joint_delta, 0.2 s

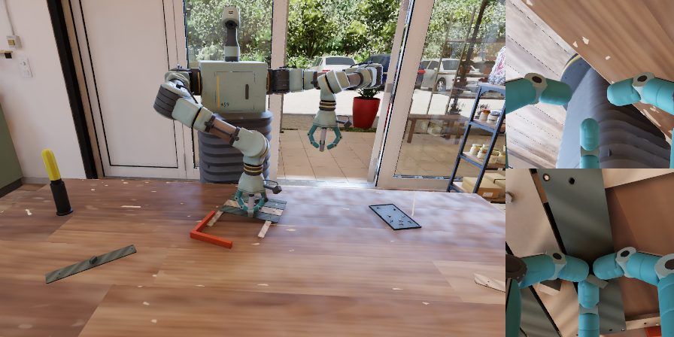R joints 89 8 -115 82 -110 79 -54, 505 -11 10, -1 -3 -100, 28 -96 3, 6, tips 0 -10 132, 11 6 133, -10 4 133. L joints 104 63 -102 130 -118 105 3, 372 291 174, 0 0 -100, 87 -50 0, 34, tips 0 25 132, 22 -13 133, -22 -13 133. Torso joints 322. Base. Camera 1304 -189 511, -90 20 -38, 21 98 2

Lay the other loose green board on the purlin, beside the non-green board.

R500501500501500500501505t500497500i503501500m498501500 B500500500
